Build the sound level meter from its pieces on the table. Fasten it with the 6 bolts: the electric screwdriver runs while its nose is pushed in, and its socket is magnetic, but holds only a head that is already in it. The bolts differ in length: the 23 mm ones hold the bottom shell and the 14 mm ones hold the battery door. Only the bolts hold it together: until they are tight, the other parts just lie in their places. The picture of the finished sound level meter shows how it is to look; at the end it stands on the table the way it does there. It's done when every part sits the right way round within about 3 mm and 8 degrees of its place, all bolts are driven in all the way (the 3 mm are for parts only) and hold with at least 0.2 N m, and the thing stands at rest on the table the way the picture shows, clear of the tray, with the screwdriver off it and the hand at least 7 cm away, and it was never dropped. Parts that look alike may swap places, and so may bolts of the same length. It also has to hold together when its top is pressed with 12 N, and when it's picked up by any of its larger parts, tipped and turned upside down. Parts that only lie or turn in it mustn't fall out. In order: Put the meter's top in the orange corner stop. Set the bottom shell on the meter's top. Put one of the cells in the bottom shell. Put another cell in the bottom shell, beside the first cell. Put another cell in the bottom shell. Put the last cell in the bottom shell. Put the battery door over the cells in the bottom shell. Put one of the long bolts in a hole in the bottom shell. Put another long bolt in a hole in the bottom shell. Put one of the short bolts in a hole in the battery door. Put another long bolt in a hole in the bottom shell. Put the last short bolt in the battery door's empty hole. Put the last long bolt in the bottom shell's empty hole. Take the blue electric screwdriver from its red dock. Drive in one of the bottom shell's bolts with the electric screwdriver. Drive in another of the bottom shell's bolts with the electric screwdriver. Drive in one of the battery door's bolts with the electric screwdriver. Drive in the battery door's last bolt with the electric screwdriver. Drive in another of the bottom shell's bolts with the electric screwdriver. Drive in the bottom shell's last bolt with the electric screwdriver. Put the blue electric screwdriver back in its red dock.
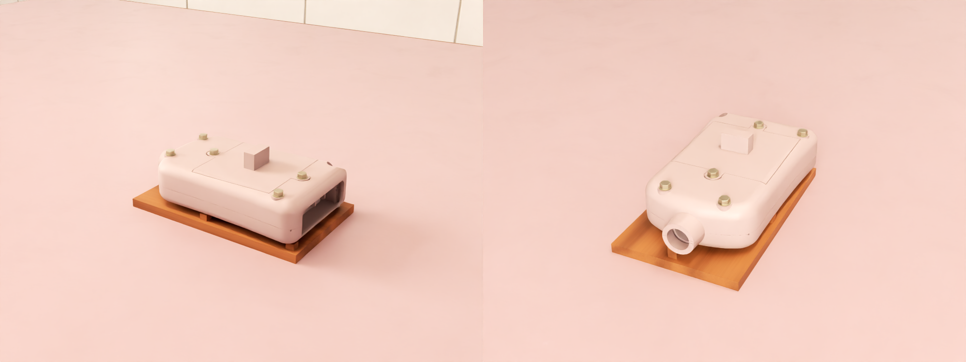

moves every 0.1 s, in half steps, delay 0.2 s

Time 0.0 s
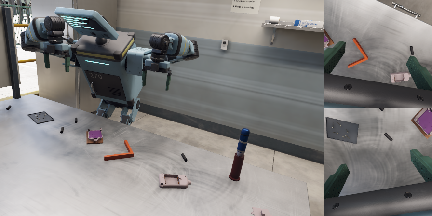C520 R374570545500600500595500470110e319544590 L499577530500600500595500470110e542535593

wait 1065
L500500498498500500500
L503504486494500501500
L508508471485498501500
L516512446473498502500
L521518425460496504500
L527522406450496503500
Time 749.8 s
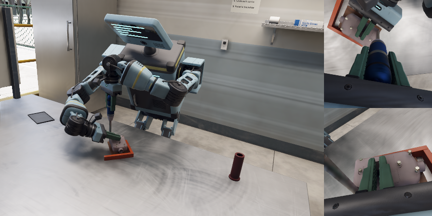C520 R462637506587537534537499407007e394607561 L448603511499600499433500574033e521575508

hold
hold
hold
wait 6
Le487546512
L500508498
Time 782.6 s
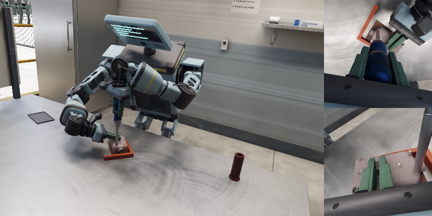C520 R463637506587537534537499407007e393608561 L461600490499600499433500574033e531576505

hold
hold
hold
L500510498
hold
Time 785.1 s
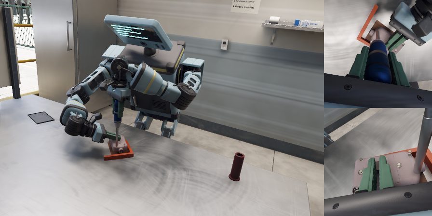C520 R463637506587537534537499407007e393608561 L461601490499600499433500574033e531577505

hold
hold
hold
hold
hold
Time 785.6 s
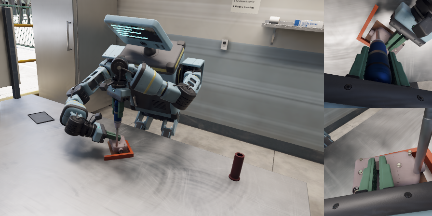C520 R463637506587537534537499407007e393608561 L461601490499600499432500573033e531577505

L500510498
hold
hold
hold
L500512500
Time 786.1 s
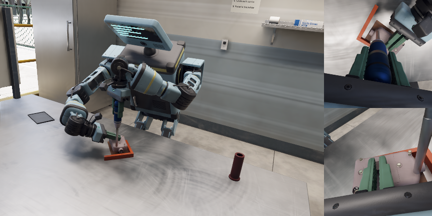C520 R463637506587537534537499407007e393608561 L461601490499600499433500574033e531577505

hold
L500510500
hold
hold
hold
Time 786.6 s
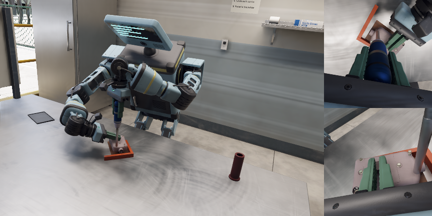C520 R463637506587537534537499407007e393608561 L461601490499600499433500574033e531577505

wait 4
Le497516503
hold
L500508498
L500504498e505494497
L500498498
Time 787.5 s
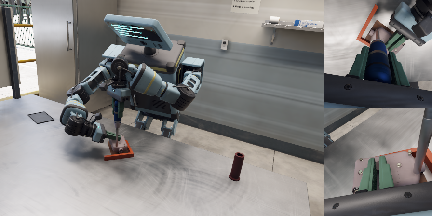C520 R463637506587537534537499407007e394607561 L461601490499600499433500574033e530578506

L500490500e505480497
L506482501e511470496
L513472505e517464496
L523478509e530468494
L534488514e542476493
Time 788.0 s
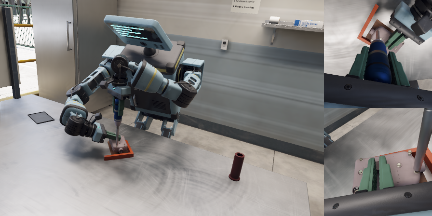C520 R463637506587537534537499407007e393607561 L462597490499600499433500574033e533572505

L534498514e542484493
L525504509
L513506505e519494498
L503504503e512486501
hold
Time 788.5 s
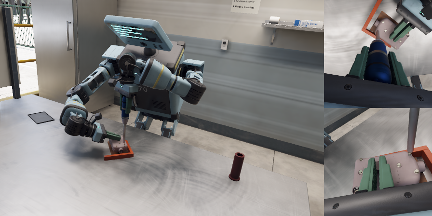C520 R463637506587537534537499407007e393608561 L469597493499600499433500574033e542568503

hold
hold
L500498498
hold
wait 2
L500500500
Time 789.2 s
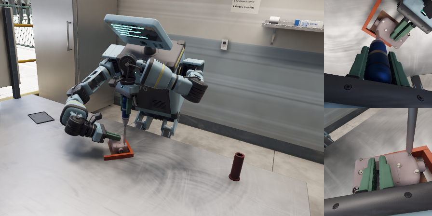C520 R463637506587537534537499407007e394607561 L469598493499600499433500574033e542567503

L500504498
L500506498
L500506498
L500506500
L500508500
hold
L500508498
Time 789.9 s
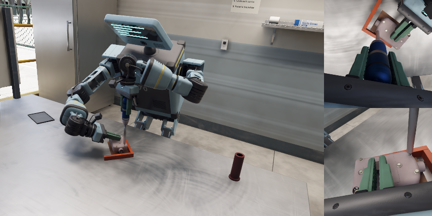C520 R463637506587537534537499407007e394607561 L469598493499600499433500574033e542568503

L500508498
L500510500
hold
hold
hold
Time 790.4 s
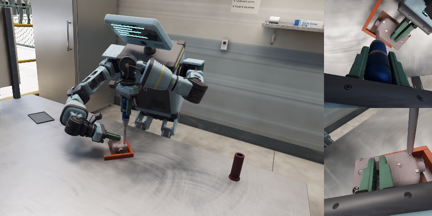C520 R463637506587537534537499407007e394607561 L469599493499600499433500574033e542568503

L500508500
hold
L500508500
hold
L500508500
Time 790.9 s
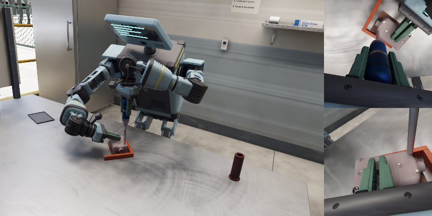C520 R463637506587537534537499407007e394607561 L469599493499600499432500574033e543568503

hold
hold
hold
Le481556502
hold
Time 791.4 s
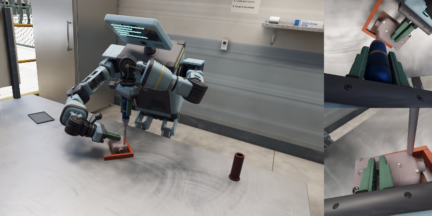C520 R463637506587537534537499407007e394607561 L469599493499600499432500574033e543568503

L500504500
L500492500e502486500
L500494500
hold
hold
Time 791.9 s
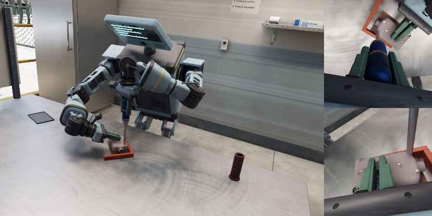C520 R463637506587537534537499407007e394607561 L469599493499600499433500574033e540573504

hold
hold
hold
L500498500
L500504500
